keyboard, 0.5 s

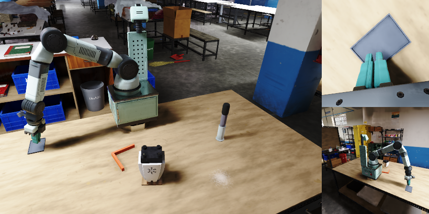R -650 740 878, -24 97 4, 17 0 99, 6. Camera 797, 1 52 86, 100 -1 0

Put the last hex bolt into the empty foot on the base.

> d94 r37 s27 i1 q6 x2
